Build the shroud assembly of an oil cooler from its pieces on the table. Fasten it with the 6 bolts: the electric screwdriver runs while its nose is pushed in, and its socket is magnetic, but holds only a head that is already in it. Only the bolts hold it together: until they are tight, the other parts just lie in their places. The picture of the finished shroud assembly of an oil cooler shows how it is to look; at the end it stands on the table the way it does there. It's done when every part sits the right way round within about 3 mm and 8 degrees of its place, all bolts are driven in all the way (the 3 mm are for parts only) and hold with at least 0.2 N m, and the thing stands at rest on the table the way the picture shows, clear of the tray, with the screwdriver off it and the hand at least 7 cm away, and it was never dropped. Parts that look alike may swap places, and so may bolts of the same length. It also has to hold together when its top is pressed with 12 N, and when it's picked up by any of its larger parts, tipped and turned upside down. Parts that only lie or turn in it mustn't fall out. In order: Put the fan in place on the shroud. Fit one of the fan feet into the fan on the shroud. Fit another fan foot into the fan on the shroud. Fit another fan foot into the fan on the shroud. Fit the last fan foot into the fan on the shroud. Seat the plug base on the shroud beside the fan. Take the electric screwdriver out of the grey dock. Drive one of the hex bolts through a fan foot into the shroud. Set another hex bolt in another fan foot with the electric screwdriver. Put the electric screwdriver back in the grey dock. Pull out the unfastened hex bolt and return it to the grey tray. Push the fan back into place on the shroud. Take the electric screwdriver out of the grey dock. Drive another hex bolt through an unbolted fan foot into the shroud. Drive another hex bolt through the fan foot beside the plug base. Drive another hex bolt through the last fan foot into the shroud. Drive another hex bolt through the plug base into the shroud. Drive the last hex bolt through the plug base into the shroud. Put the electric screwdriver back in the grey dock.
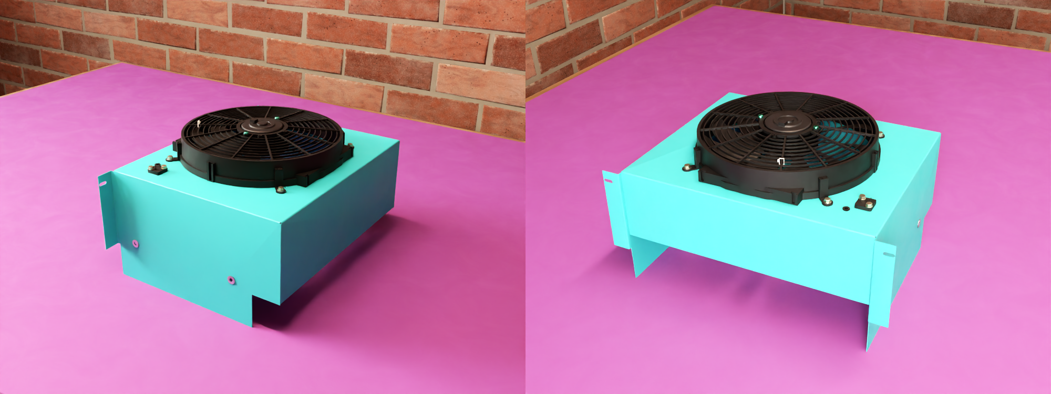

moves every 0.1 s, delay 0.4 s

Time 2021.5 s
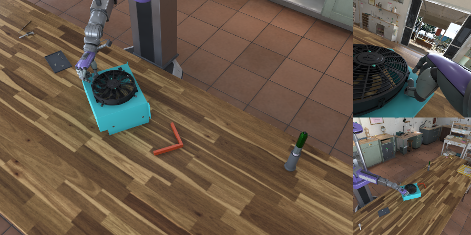C550 R401799550518588455450469419006t517530604i518566605m507536587r492531578l482532571e408760621

Rt501499500
hold
hold
hold
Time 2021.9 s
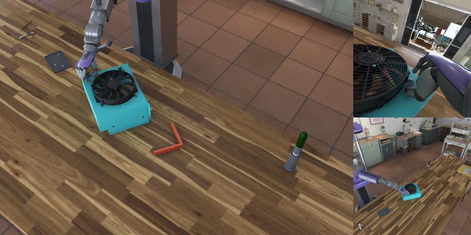C550 R401799550518588455450469419006t517530604i518566605m507536587r492531578l482532571e408760621

hold
hold
Rt499499500
hold
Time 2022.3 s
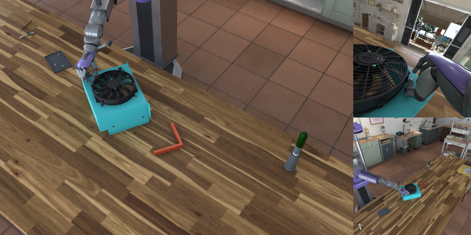C550 R401799550518588455450469419006t518530604i518566605m507536587r492531578l482532571e408760621

hold
hold
hold
hold
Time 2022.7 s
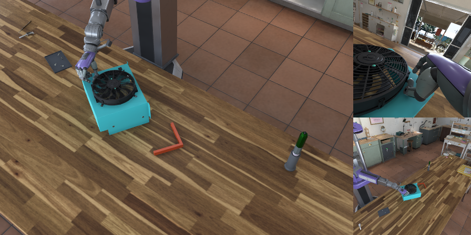C550 R401799550518588455450469419006t518530603i518566605m507536587r492531578l482532571e408760621

Rt499499501
hold
hold
hold
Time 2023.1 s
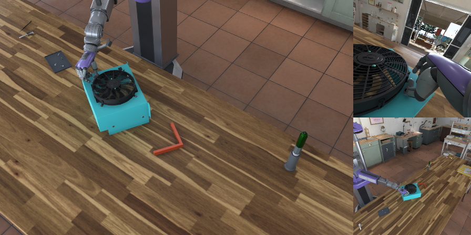C550 R401799550518588455450469419006t518530603i518566605m507536587r492531578l482532571e408760621

hold
hold
hold
Rt498500501
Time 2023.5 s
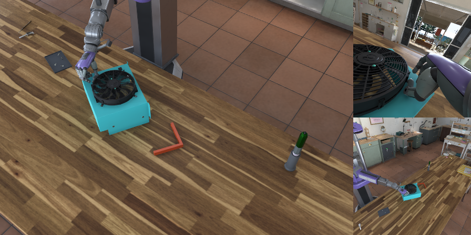C550 R401799550518588455450469419006t518530604i518566605m507536587r492531578l482532571e408760621

hold
hold
hold
hold
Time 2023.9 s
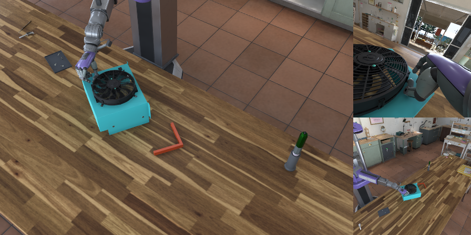C550 R401799550518588455450469419006t518530604i518566605m507536587r492531578l482532571e408760621

Rt498499499
hold
hold
Rt499499500
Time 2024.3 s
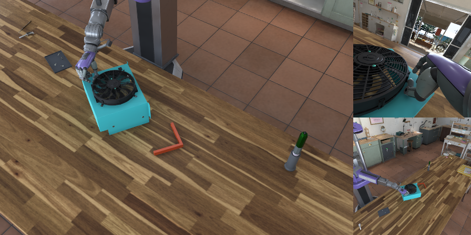C550 R401799550518588455450469419006t518530605i518566605m507536587r492531578l482532571e408759621

hold
hold
hold
hold
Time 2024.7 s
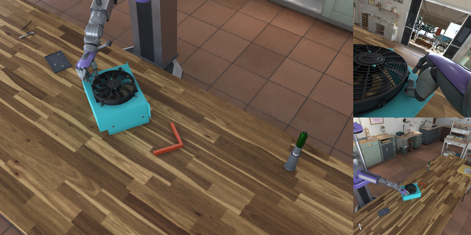C550 R401799550518588455450469419006t517530604i518566605m507536587r492531578l482532571e408759621

hold
hold
Rt499499501
hold
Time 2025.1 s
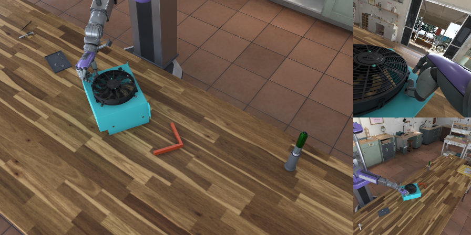C550 R401799550518588455450469419006t517530604i518566605m507536587r492531578l482532571e408759621

hold
hold
hold
hold
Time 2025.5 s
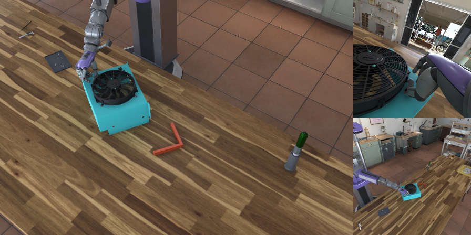C550 R401799550518588455450469419006t517530604i518566605m507536587r492531578l482532571e408759621

hold
Rt499499500
hold
hold
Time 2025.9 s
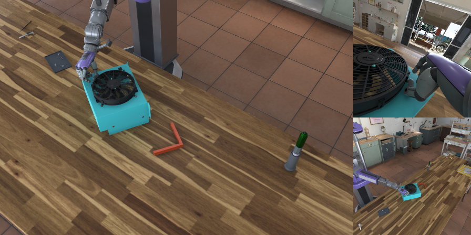C550 R401799550518588455450469419006t517530604i518566605m507536587r492531578l482532571e408759621

hold
hold
hold
hold
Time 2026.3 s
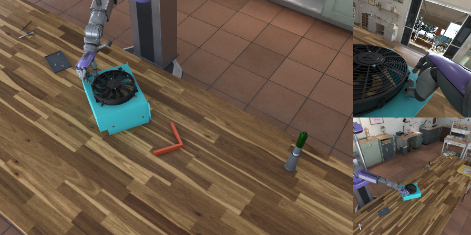C550 R401799550518588455450469419006t517530604i518566605m507536587r492531578l482532571e408759621

hold
hold
hold
hold
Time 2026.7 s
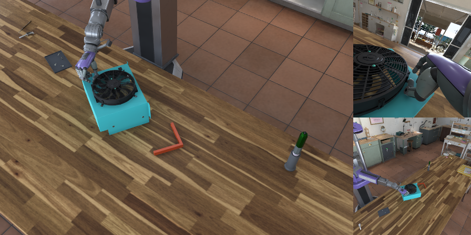C550 R401799550518588455450469419006t517530604i518566605m507536587r492531578l482532571e408759621

hold
Rt499498500
hold
hold
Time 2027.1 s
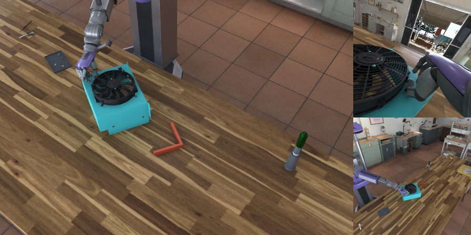C550 R401799550518588455450469419006t517530604i518566605m507536587r492531578l482532571e408759621

hold
hold
Rt499499500
hold
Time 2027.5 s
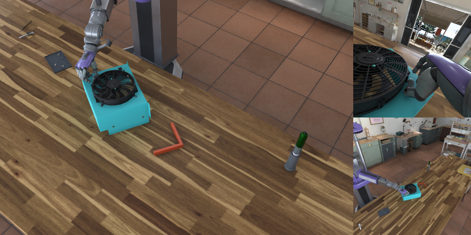C550 R401799550518588455450469419006t517530603i518566605m507536587r492531578l482532571e408759621

hold
Rt499498500
hold
Rt499498500
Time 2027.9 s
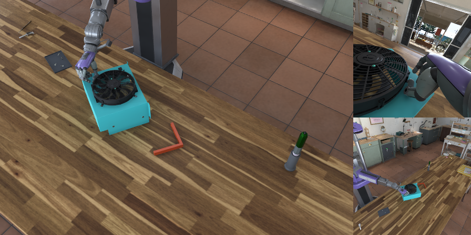C550 R401799550518588455450469419006t517530603i518566605m507536587r492531578l482532571e408759621

hold
Rt499497501
hold
hold
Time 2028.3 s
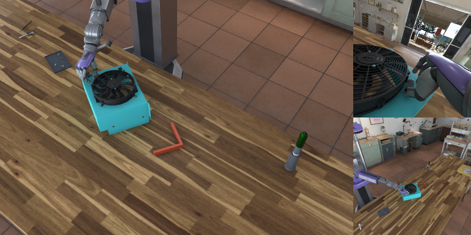C550 R401799550518588455450469419006t517530603i518566605m507536587r492531578l482532571e408759621

hold
Rt499497501
hold
Rt499497501
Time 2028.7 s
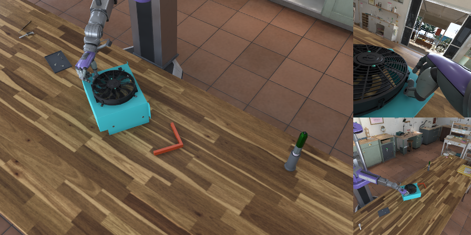C550 R401799550518588455450469419007t517529603i518566605m507536587r492531578l482532571e407759621

Rt499496501
hold
hold
Rt499497500
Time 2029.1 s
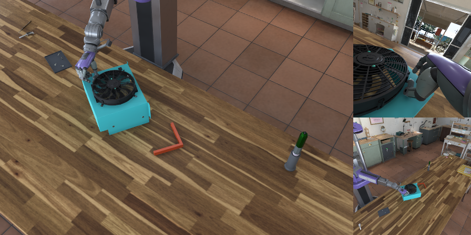C550 R401799550518588455450469419007t517529603i518566605m507536587r492531578l482532571e407759621

Rt499497500
Rt499496501
Rt499496501
hold
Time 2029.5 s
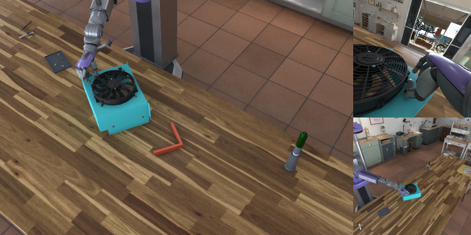C550 R401799550518588455450469419009t517527603i518566605m507536587r492531578l482532571e407759621

hold
Rt500496501
hold
hold
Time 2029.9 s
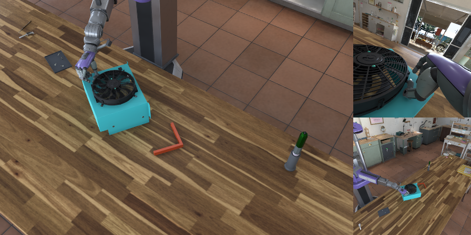C550 R401799550518588456450469419010t517526603i518566605m507536587r492531578l482532571e407759621

Rt500496500
hold
Rt500496500
Rt500496500
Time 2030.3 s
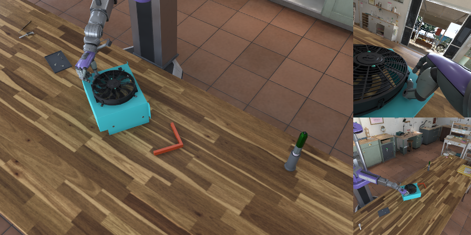C550 R401799550518588456450469419011t518525604i518566605m507536587r492531578l482532571e407759621

hold
Rt500497500
R499500501502500498500t501497500
R499500501504500497500
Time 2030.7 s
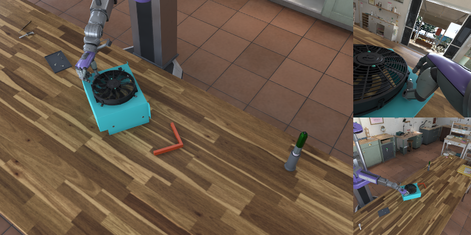C550 R401799550518588456450469419013t518524604i518566605m507536587r492531578l482532571e407759621

R499500500505500496500
R500499500506500496500t500498500
Rt499501500
R500499501t498507500
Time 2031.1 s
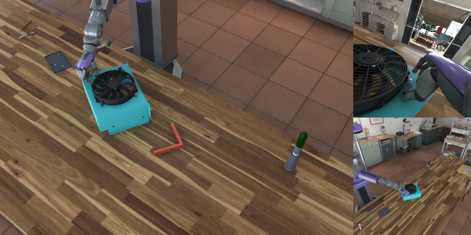C550 R401799550520589459449473418014t519522604i518566605m507536587r492531578l482532571e407758620

Rt498508499
Rt499507499
hold
hold
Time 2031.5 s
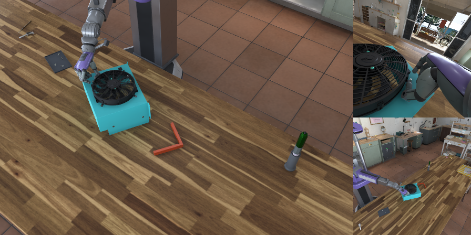C550 R401799550523590463448479417013t518523605i518566605m507536587r492531578l482532571e406757618

hold
hold
R499499501
hold
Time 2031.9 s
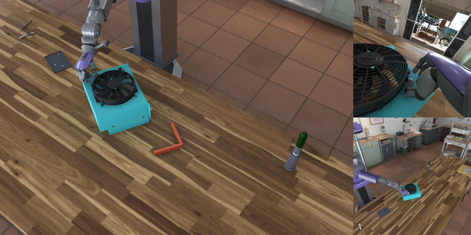C550 R401799550523590463449479417006t517530604i518566605m507536587r492531578l482532571e406757618

hold
hold
R500500501
R499501501
R499501501
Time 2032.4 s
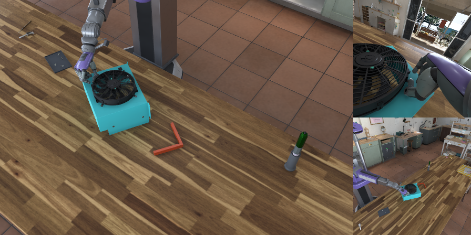C550 R401799550523590463449479417006t517530604i518566605m507536587r492531578l482532571e406757618

hold
hold
hold
hold
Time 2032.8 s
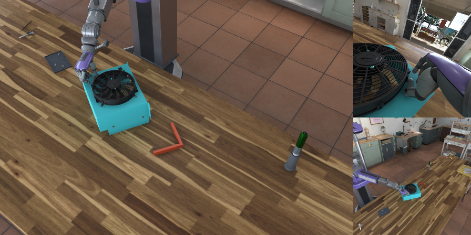C550 R401800550523590463448479417006t517530604i518566605m507536587r492531578l482532571e405757618

R500500501500500500500
hold
hold
hold
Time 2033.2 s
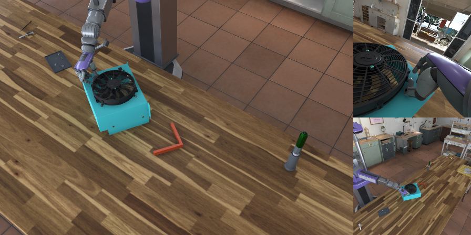C550 R401800550523590463448479417006t518530604i518566605m507536587r492531578l482532571e405757618

Rt500500499
hold
hold
hold
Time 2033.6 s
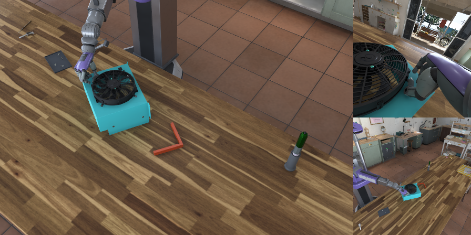C550 R401800550523590464448480417006t518530604i518566605m507536587r492531578l482532571e405757617

Rt500499500
hold
Rt500499501
hold
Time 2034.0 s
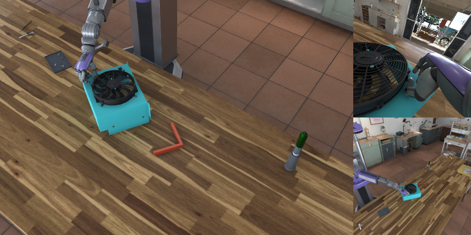C550 R401800550523590464448480417006t518530603i518566605m507536587r492531578l482532571e405757617

hold
hold
hold
hold
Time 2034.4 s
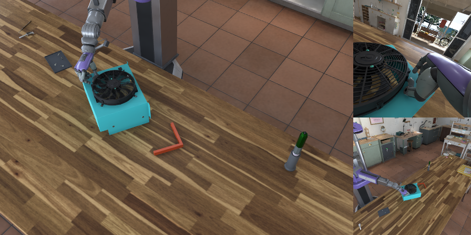C550 R401800550523590464448480417006t518530603i518566605m507536587r492531578l482532571e405757617

hold
hold
hold
hold
